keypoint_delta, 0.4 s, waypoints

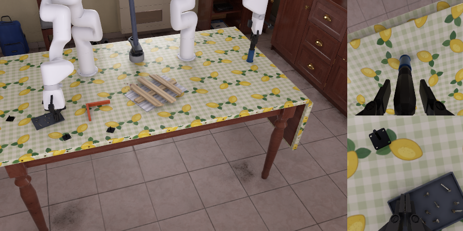R -578 1170 1343, 5 95 -31, -99 0 -16, 2. L 543 1033 1983, 0 100 0, 2 0 -100, 56. Camera 1961, 2 65 76, 100 -3 0

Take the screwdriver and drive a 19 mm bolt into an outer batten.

R499502501496501499505501500 L500500500499500540501500460
